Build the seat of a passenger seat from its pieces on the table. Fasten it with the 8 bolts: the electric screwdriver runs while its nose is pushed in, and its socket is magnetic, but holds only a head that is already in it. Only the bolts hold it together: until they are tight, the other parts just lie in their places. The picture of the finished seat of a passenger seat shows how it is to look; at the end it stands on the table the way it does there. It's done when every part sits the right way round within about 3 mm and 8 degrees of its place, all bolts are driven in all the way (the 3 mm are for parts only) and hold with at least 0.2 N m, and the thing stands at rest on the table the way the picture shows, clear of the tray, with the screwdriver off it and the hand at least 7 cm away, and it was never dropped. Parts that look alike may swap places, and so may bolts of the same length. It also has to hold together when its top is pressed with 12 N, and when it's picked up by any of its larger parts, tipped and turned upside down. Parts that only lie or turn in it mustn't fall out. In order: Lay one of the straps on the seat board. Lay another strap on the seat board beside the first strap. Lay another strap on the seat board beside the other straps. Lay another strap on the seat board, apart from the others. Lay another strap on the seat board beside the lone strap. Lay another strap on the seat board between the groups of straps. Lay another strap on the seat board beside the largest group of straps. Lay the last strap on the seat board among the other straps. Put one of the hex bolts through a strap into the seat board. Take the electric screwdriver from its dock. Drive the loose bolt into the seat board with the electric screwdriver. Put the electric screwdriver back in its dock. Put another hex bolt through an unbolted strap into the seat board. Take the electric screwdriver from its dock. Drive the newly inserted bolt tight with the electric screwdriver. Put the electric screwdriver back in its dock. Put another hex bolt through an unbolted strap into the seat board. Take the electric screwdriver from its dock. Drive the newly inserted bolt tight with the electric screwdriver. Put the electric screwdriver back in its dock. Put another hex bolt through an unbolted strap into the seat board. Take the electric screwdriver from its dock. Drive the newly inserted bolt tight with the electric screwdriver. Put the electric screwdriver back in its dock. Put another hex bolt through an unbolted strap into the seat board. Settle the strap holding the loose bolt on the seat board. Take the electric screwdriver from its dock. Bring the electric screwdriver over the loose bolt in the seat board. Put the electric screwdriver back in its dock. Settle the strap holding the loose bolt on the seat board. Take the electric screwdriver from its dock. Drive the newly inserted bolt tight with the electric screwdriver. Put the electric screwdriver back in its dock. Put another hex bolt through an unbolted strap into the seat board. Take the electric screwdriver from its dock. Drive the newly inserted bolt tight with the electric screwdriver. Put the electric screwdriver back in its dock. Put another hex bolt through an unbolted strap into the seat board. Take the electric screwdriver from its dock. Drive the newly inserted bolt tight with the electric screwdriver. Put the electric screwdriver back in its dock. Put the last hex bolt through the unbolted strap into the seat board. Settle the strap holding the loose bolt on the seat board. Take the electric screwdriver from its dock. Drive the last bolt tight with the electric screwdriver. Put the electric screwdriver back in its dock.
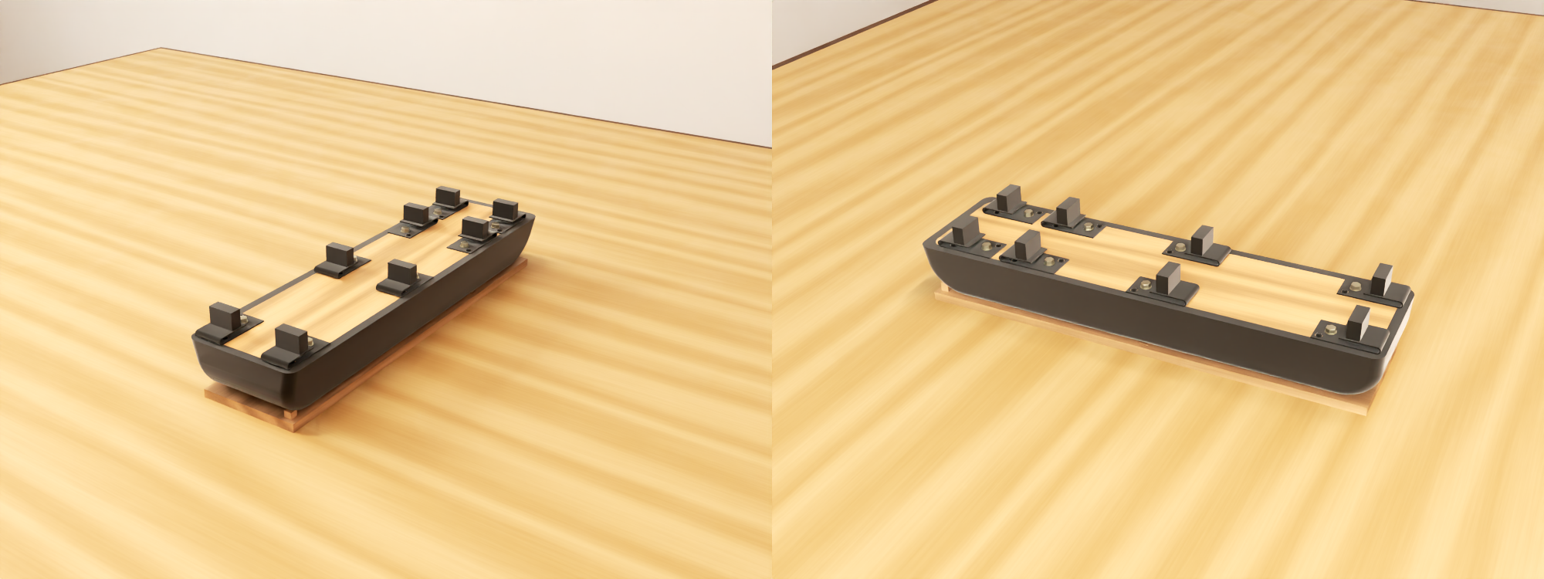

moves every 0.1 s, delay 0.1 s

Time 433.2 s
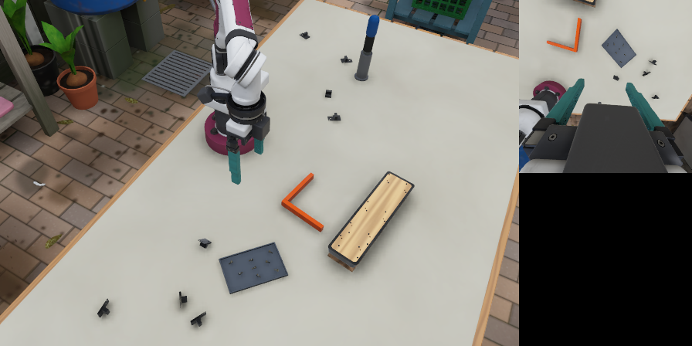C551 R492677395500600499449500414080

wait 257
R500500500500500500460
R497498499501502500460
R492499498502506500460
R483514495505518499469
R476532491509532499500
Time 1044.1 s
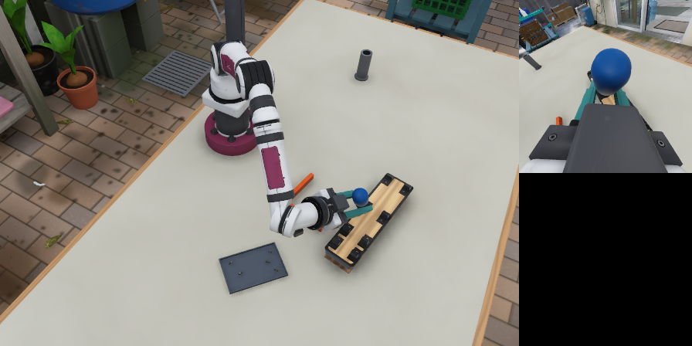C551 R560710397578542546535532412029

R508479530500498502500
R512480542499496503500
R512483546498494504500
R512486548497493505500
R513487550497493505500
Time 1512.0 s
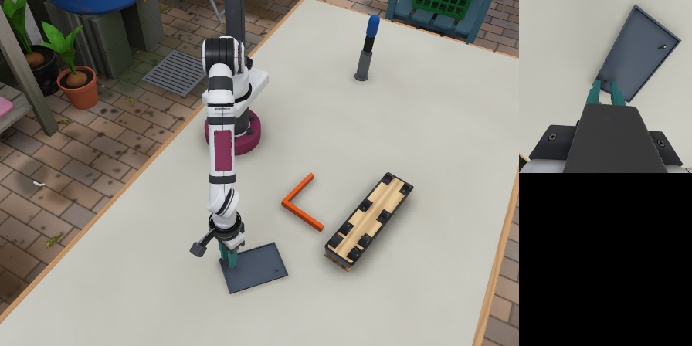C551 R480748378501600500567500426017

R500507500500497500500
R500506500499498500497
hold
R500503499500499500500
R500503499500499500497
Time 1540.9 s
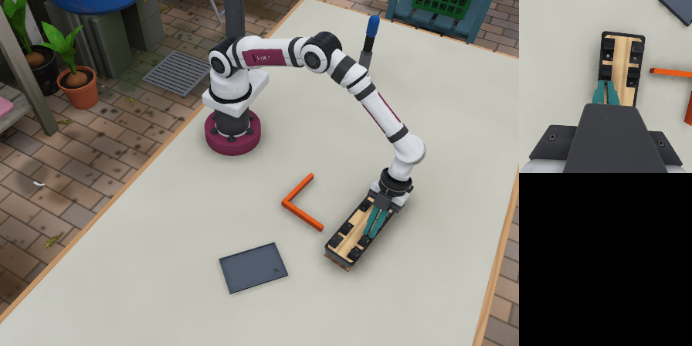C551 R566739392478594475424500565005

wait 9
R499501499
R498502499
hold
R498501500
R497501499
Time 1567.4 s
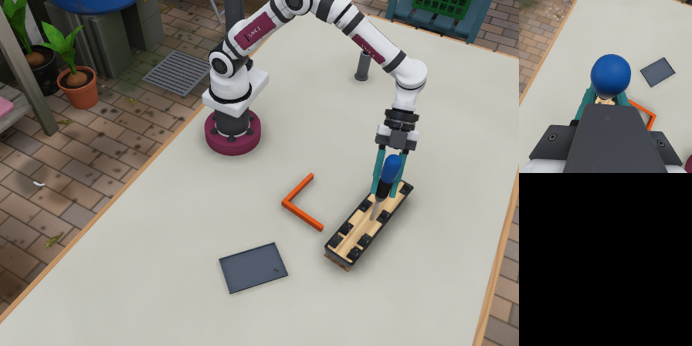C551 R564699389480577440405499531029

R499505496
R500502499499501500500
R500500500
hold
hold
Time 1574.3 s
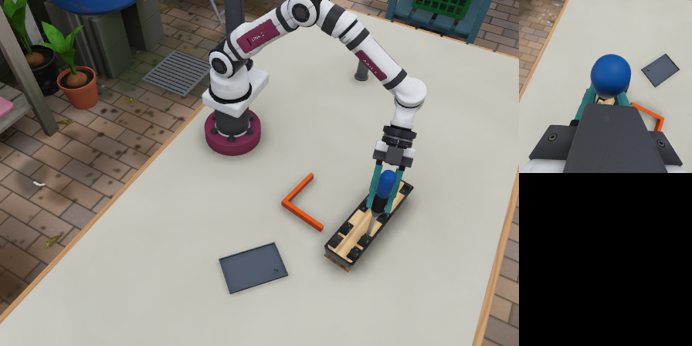C551 R563706387478576439406500534029

R500503500
R500502500
R500502500
hold
R500500501
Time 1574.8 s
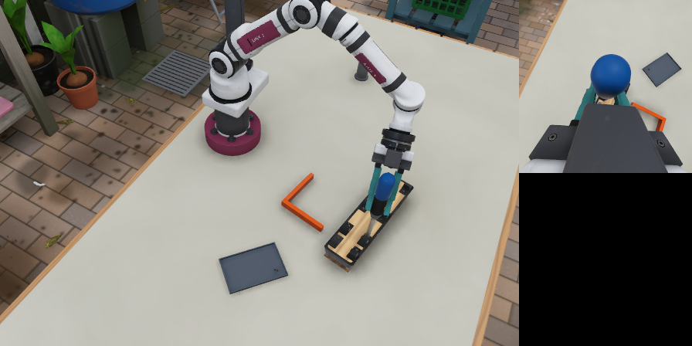C551 R563708387478576439406500534029

R500500501
R500501500
hold
R500500500
R500500500
R500501500
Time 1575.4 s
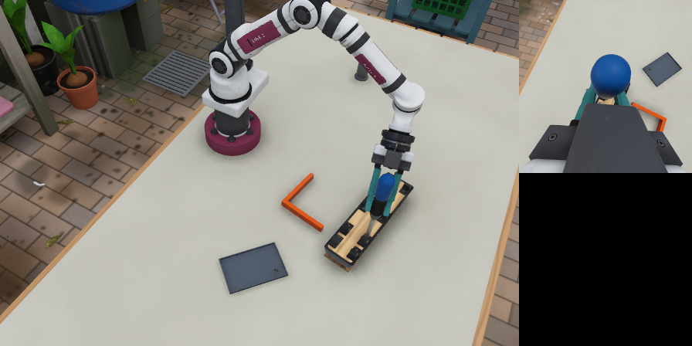C551 R563709387478576439406500534029

R500501501
R500501501
R500501501
R500501500
R500502500
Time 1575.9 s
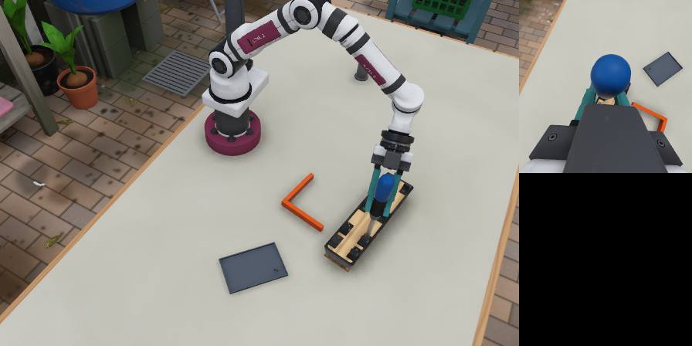C551 R563709387478576439406500534029

hold
R499502500
R499503500
hold
hold
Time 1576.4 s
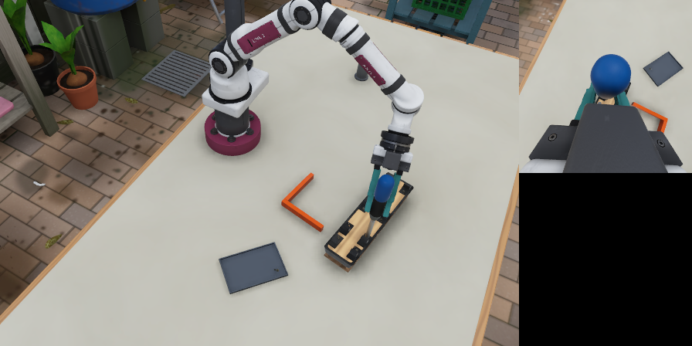C551 R563710387478576439406500534029

hold
R500503500
R500504499
hold
R500503500
R500504500
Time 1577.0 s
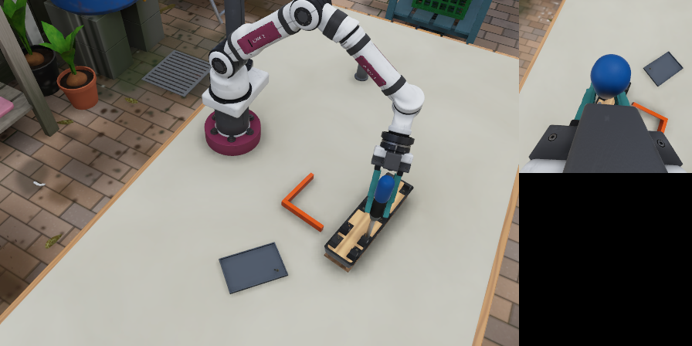C551 R563710387478576439406500534029

hold
hold
hold
hold
hold
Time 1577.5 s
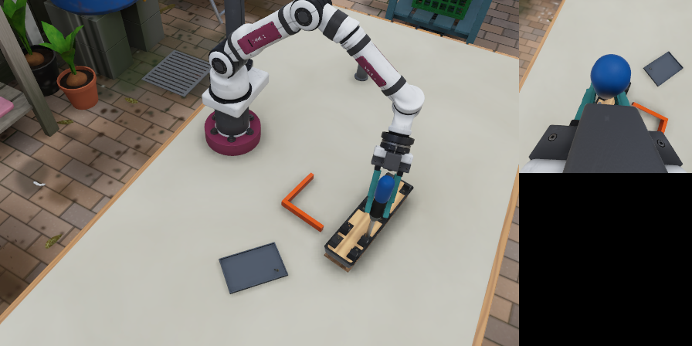C551 R563710387478576439406500534029

R500503500
hold
hold
R500503500
R500504500
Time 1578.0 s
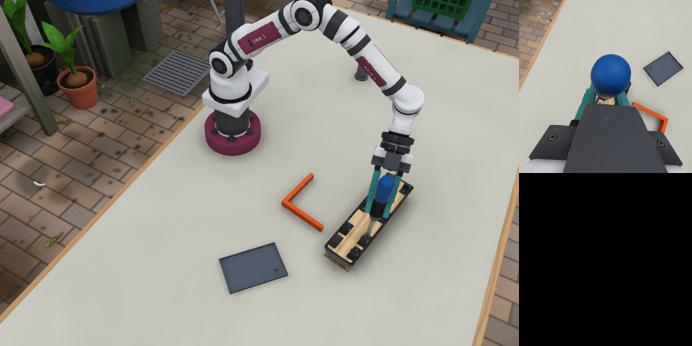C551 R563710387478576439406500534029

hold
hold
R500504500
hold
R500504501
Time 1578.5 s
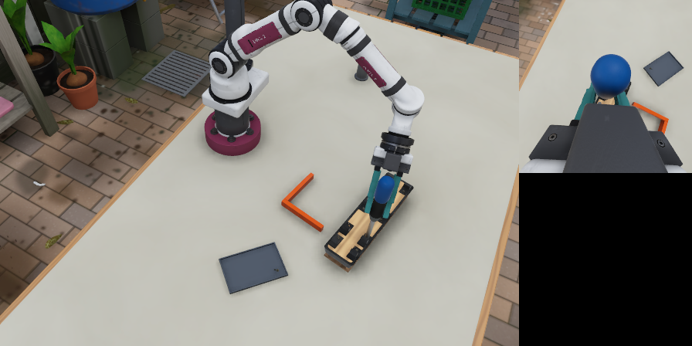C551 R563711387478576439406499534029

hold
hold
R500503500
hold
hold
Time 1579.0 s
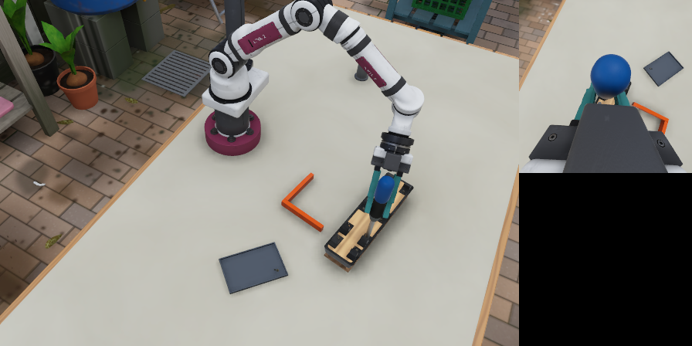C551 R563711387477576439406499534029

hold
hold
R500503500501500500500
hold
hold
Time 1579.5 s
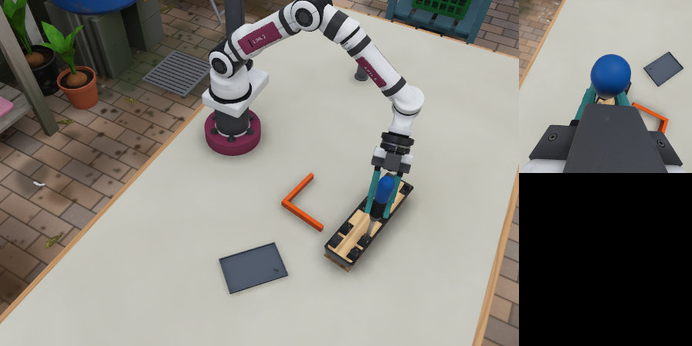C551 R563711387477576439406499534029

hold
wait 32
R500502500
R500499500
R500499501
R499500502
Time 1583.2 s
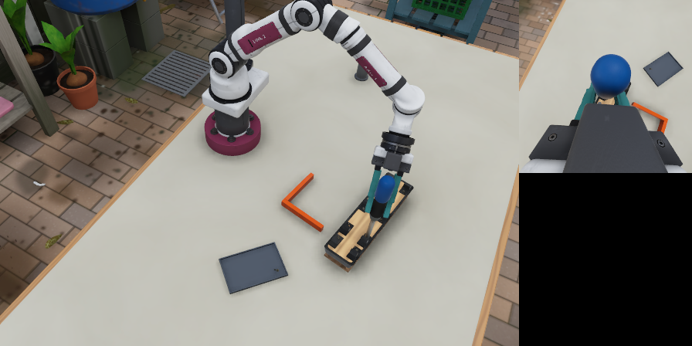C551 R563710387478576439406499534029

R499500505499500500500
R499501507498500500500
R500501510497500500500
R500501513495500500500
R500501515494500500500
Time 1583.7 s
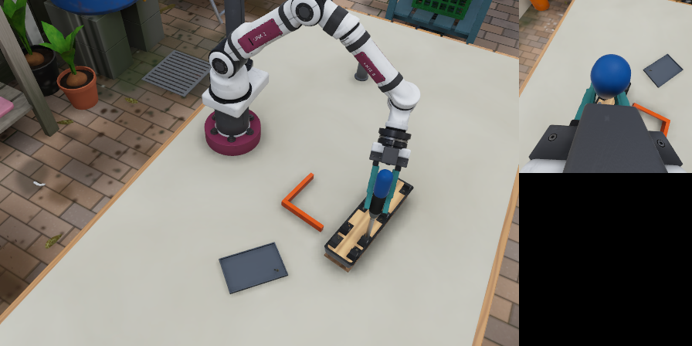C551 R563710392478567429406504532029

R499502515494501500500
R499503516493501500500
R499504516491501500500
R500504515492501500500
R500504513492500500500
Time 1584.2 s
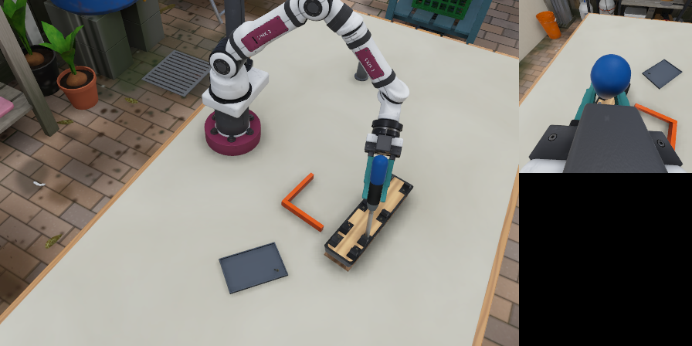C551 R563710398478551417406510532029

R500504512493500500500
R499504511494501500500
R500503509495501500500
R500502507496500500500
R500501505497500500500
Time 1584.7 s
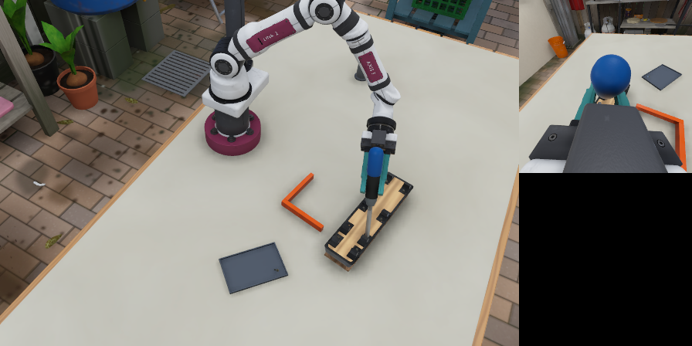C551 R563712404478536409406516529029

R499499503
R499497502
R499495503
R500495502
hold
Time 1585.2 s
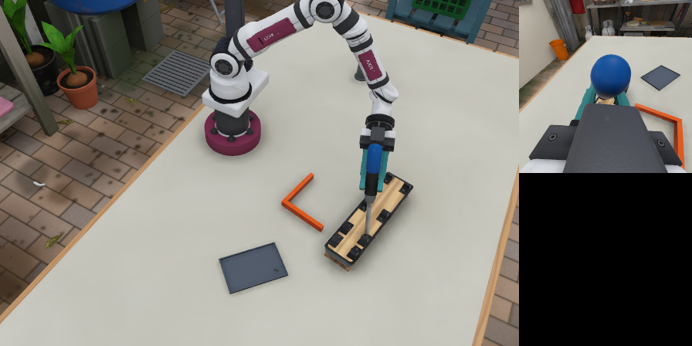C551 R563711405478536410406515529029

hold
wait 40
R500496501
R499490502
R501484513501498501500
R504479530502494502500
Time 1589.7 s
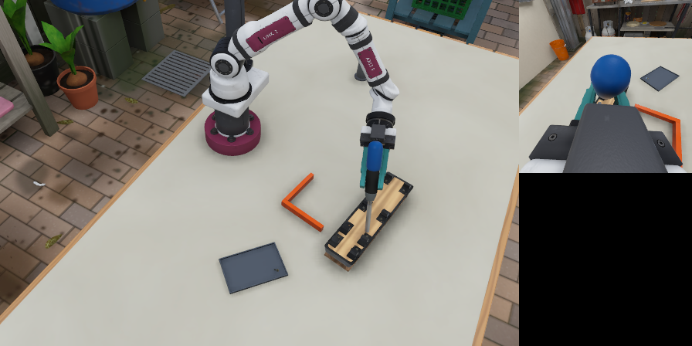C551 R563708406478536410406515529029

R507479543505488503500
R508481548508483505500
R508483549509479507500
R508485549509476507500
R508487548509474508500
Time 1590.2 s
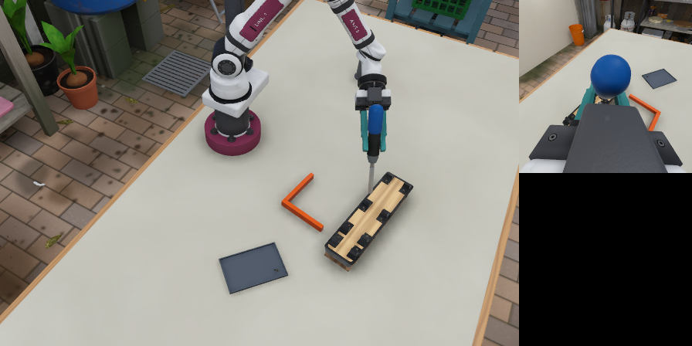C551 R567697430502547412400506500029

R509489548509473508500
R510491549508472508500
R512492550507471508500
R512492550507471508500
R512493548506471508500
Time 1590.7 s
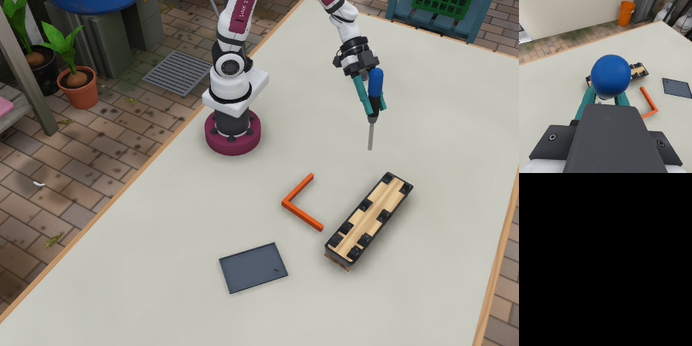C551 R574691459540563433416494445029

R512494548505471507500
R512495549504471506500
R513495550504472505500
R497501485499508498500
hold
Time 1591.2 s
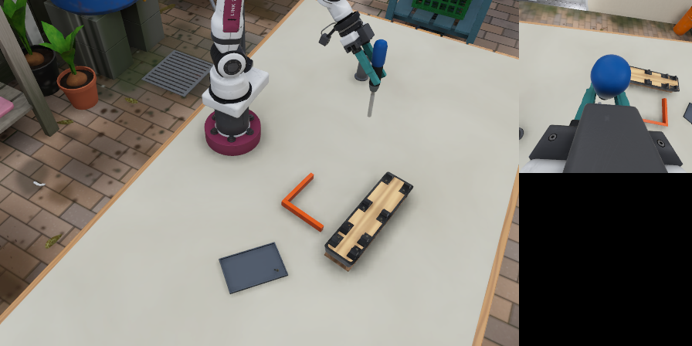C551 R578690475553569451438492422029

R496500486
hold
hold
R500499501
hold
R500499500
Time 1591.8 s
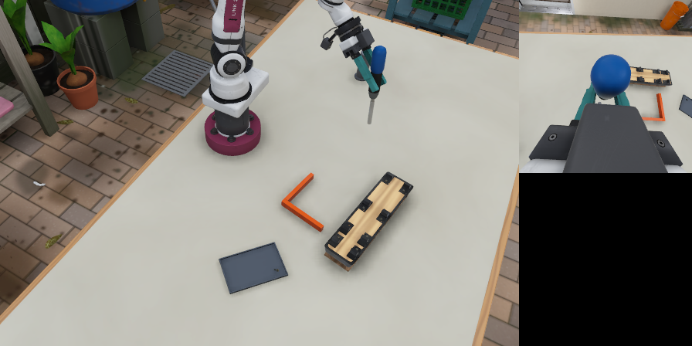C551 R577690471551568447433492426029

R501499502500499500500
R503499508501495501500
R505498514502491502500
R505497517502490502500
R506496521502488502500
R509495533502481503500
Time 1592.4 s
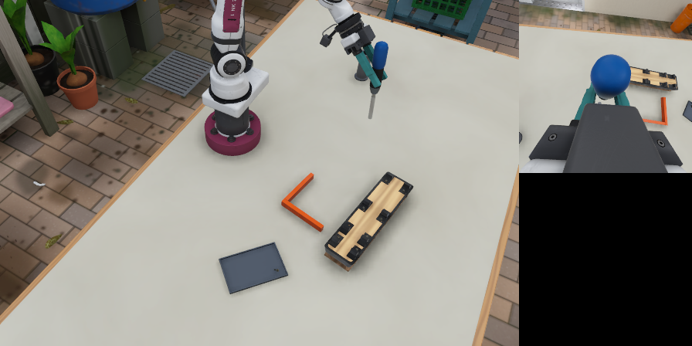C551 R579689479556571457446492416029

R510494544502475505500
R510493549503472505500
R510494550503471503500
R509497549503472502500
R507499548503473503500
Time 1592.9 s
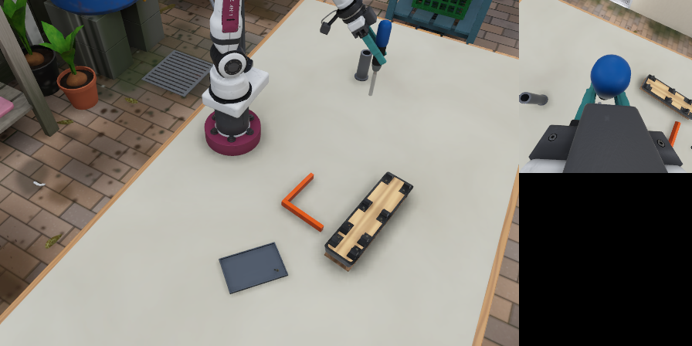C551 R585687504564576490493493401029

R507499547502474502500
R507498546502475501500
R505497544502477501500
R503497543502478501500
R503498544503478501500
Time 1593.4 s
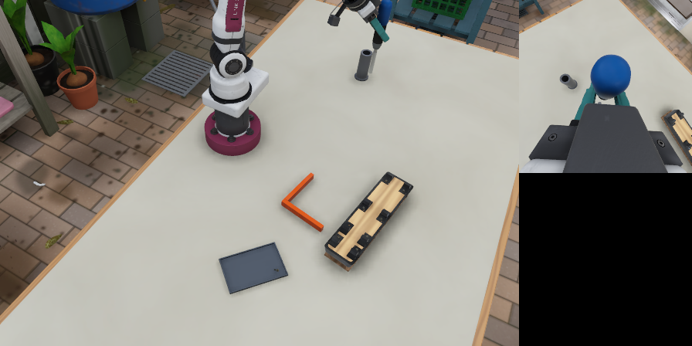C551 R588686527560578517533495406029

R503500545503478500500
R504502548503477500500
R505505550503478500500
R505511548503482500500
R503519541502488499500
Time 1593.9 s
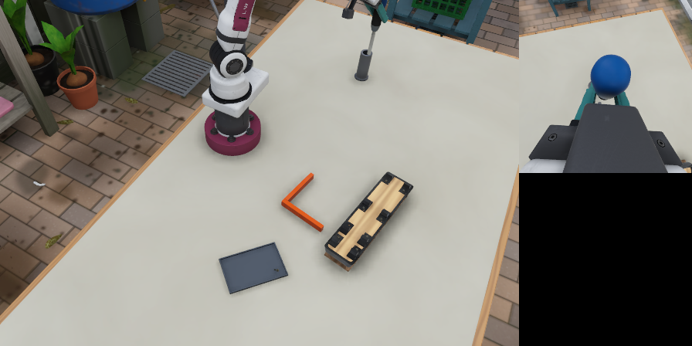C551 R592689555546578543569499428029

R500532522502494499500
R498542506
R498543499
R498539498
R499534498
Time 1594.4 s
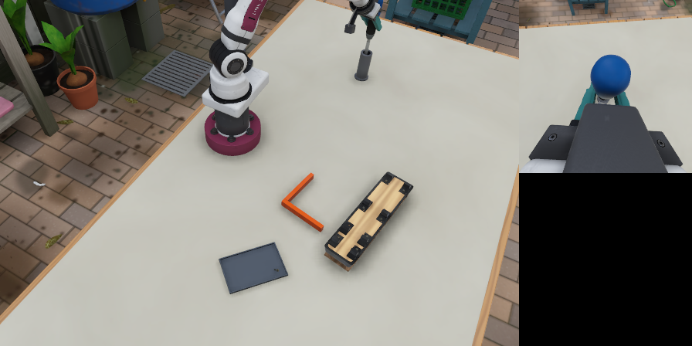C551 R592707561544576547573500432029

R500528499
R500519499
R501512498
R501507499
R500505500
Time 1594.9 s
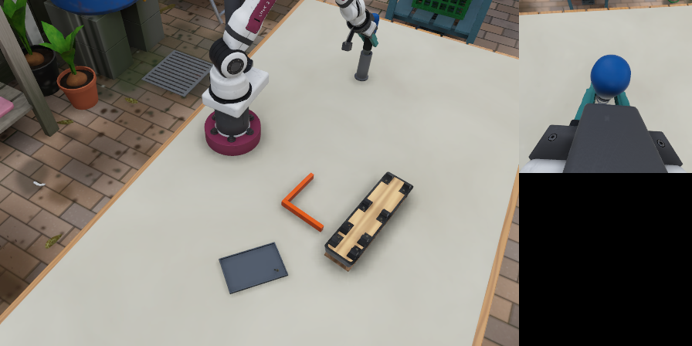C551 R593719560544576547573500432029

hold
hold
hold
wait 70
R499501499499500500526
hold
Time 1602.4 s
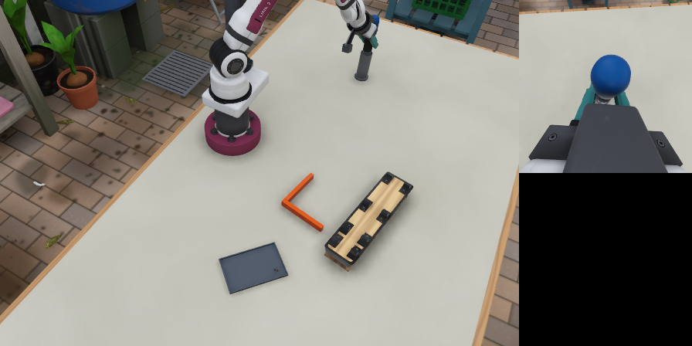C551 R593719561544576547573500432029

hold
hold
hold
hold
R497498496
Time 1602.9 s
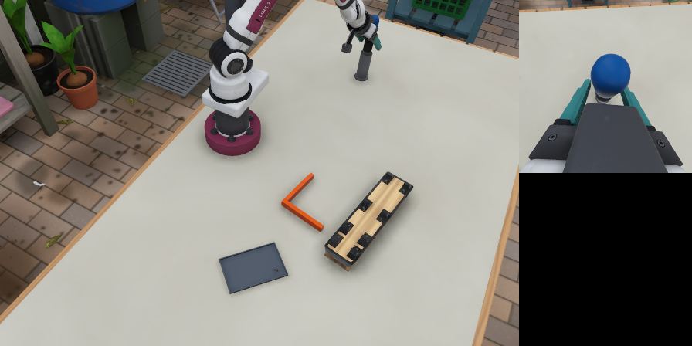C551 R592720560544577547573499432055

R492495490
R483490482
R474484473
R478483467500500501500
R495485466499501501500
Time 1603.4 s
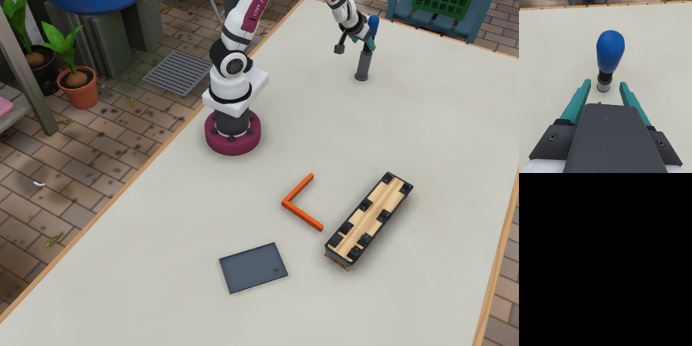C551 R583713549545576547573499432055

R509489463498503501465
R517495458497505501500
R520499454495507502500
R519499453495508502500
R519500452494509502500
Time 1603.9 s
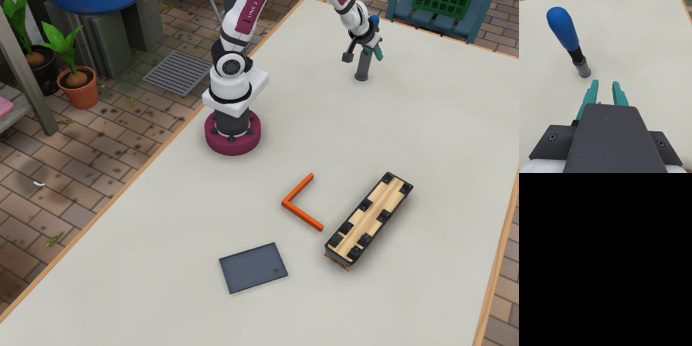C551 R591709526547580538566497425020

R518502452494510502500
R515503451494510502500
R512503450494510503500
R508503449494510503500
R505503448495510503500
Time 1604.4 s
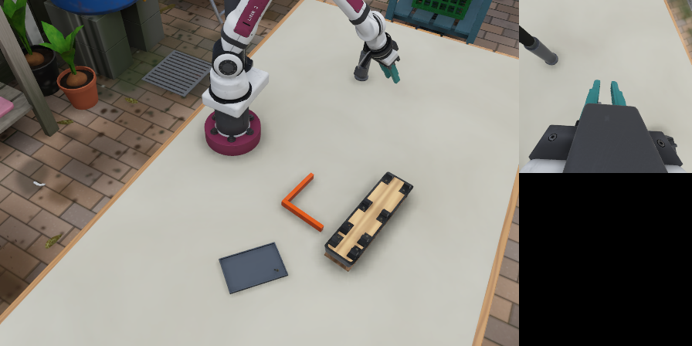C551 R598710496548585521552492415020

R502502448495510504500
R499503448495510504500
R496505448495511504500
R493508448495511505500
R491509449496510505500
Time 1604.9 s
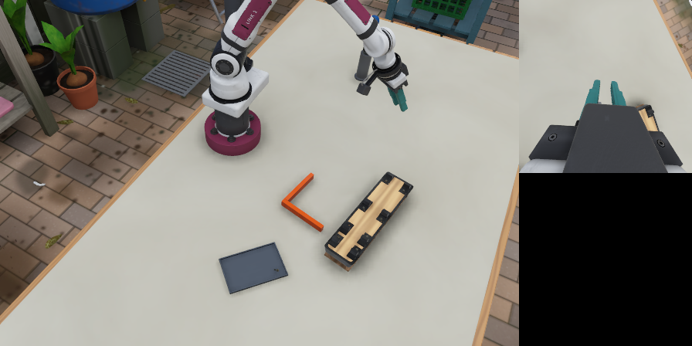C551 R596712471544590508537490408020

R489508450496510505500
R487506450496510506500
R486505449497510506500
R484506449497510506500
R481506450497510506500
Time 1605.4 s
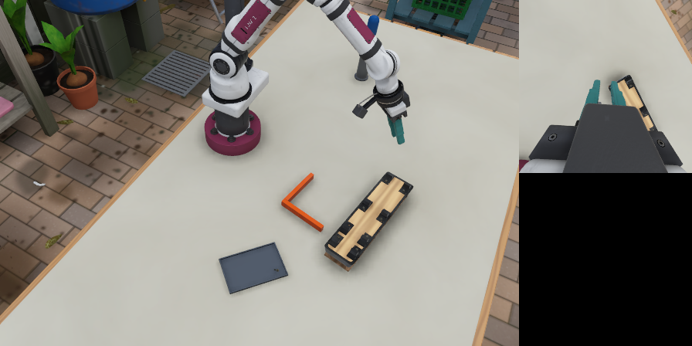C551 R589716444535594497522489403020

R478507452498510506500
R476507454499510506500
R474508455499510506500
R471508456499510506500
R469508459499509506500
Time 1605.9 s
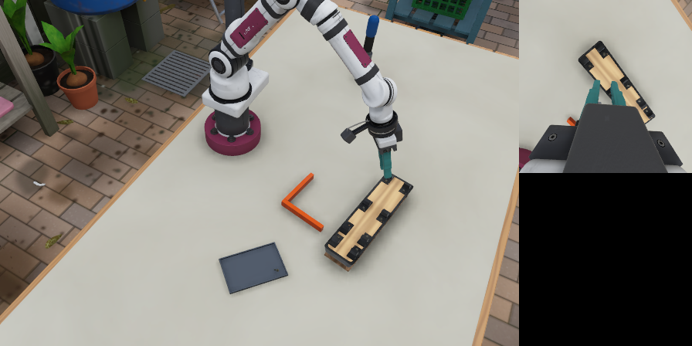C551 R573720417523597492504490401020

R469509460500509506500
R467511462500510506500
R465510463500510505500
R464510464501509505500
R463511465502509505500
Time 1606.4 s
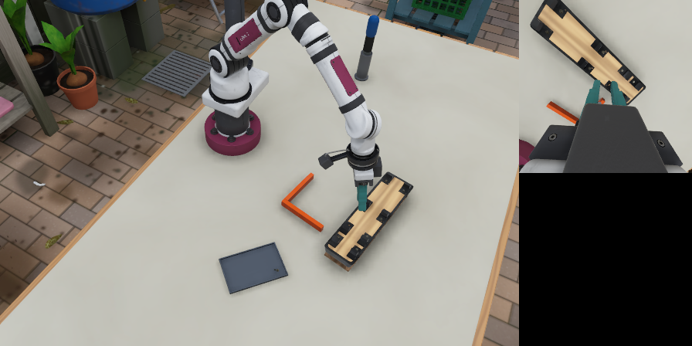C551 R554725398513599492488493401020

R461511467502508505500
R459510469502508505500
R458511472502508505500
R459512475502509505500
R458514478502508504500
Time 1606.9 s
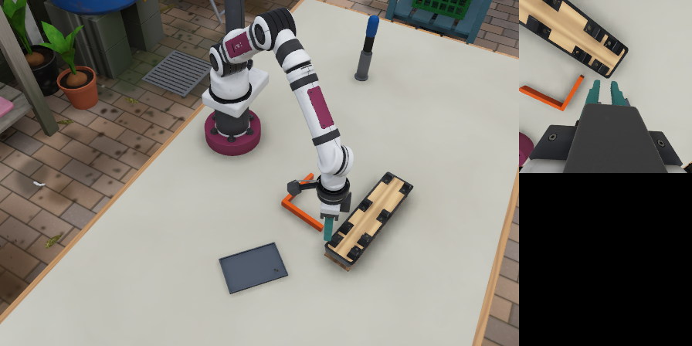C551 R534731384505600495475497403020

R456516479502507503500
R454518482502506503500
R455521485502505503500
R463522489501504502500
R475521493
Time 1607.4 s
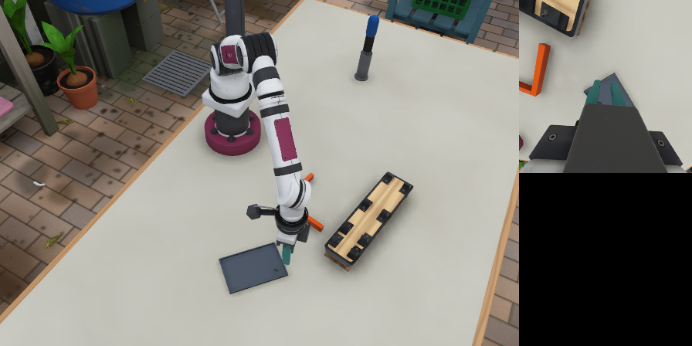C551 R510742375501600500465500406020

R485518496
R493513498
R498507499
hold
hold
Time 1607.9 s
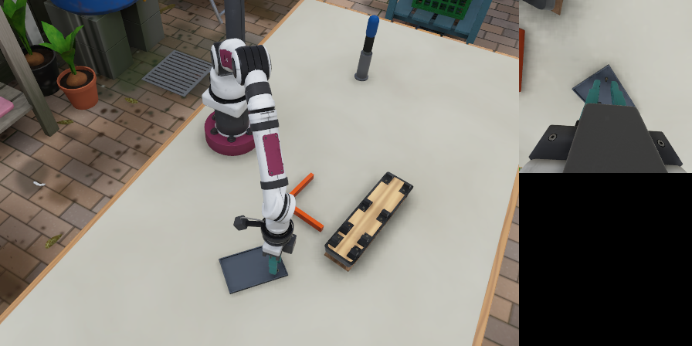C551 R507747374501600499465500406020

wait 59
R500500500500500500497
R499501500
R499504500500499500500
R500506500500499500497
R500508500500498500500
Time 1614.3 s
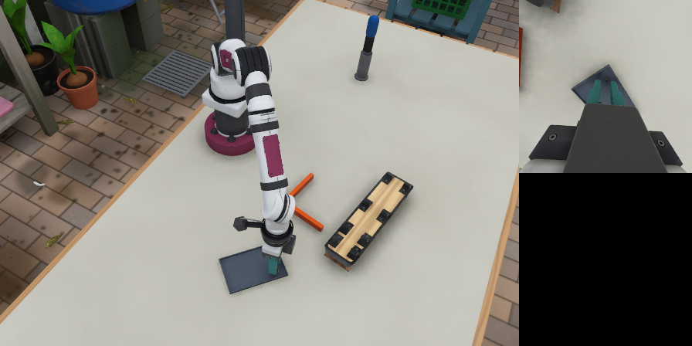C551 R507748374501600499466500406014

R500506500500498500497
R501504500
hold
hold
R500500500500500500497
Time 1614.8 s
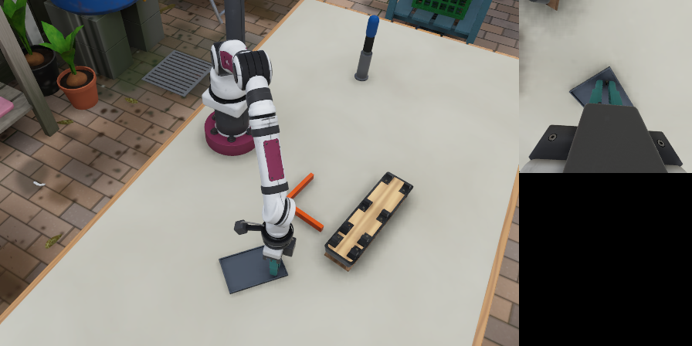C551 R507750374501600499467500405011

hold
R500500500500500500497
hold
hold
R500500500500500500507
hold
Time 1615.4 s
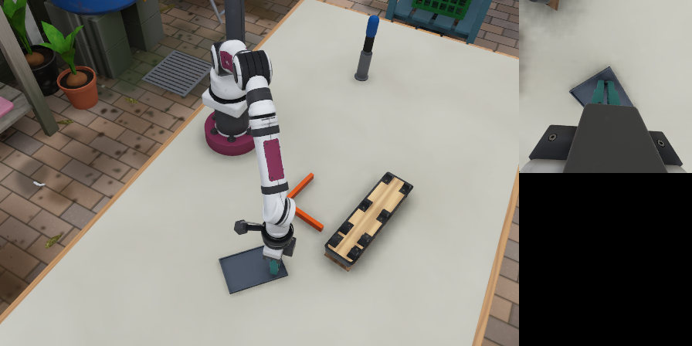C551 R507750374501600499467500405006

hold
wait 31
R500499500
R500496499
R499491500500498500500
R495485502500492500500
